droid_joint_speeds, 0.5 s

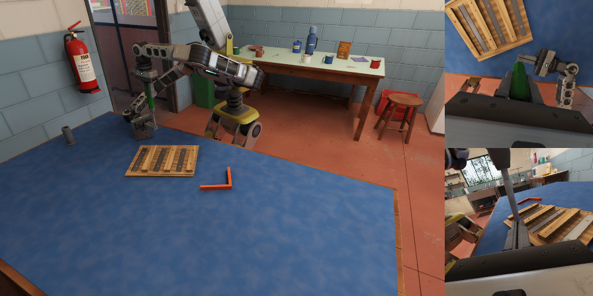R joints 36 48 -54 79 -31 75 -104, 409 -130 95, -17 98 -5, 99 17 0, 2. L joints 118 -11 -100 65 -59 89 83, 408 -122 282, 0 1 -100, 18 -98 -1, 28. Torso joints 359. Base. Camera 977 959 734, -59 -60 -55, -71 70 -1

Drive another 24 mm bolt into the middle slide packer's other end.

[0.00, 0.00, 0.00, 0.00, 0.00, 0.00, 0.00, 1.00, 0.00, -0.01, 0.00, 0.01, 0.00, 0.00, 0.01, 1.00, 0.000, 0.000, 0.000, 0.000]
